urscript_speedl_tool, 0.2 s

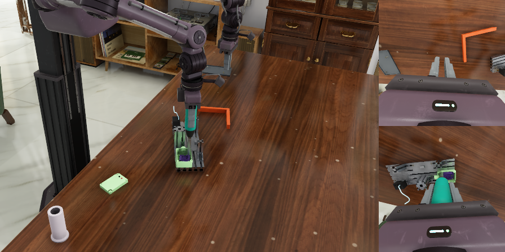R 34 697 1113, 1 100 -2, 9 -2 -100, 36. L 191 700 1563, 0 100 0, -37 0 -93, 12. Base. Camera 873, 2 54 84, 100 -4 0

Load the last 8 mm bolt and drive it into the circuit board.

speedl(in_tool([0.000, 0.000, 0.000, 0.00, 0.00, 0.00]), a=5) # right
rq_move(194) # right
speedl(in_tool([0.000, 0.000, 0.000, 0.00, 0.00, 0.00]), a=5) # left
rq_move(227) # left
set_base([0.000, 0.000, 0.00])
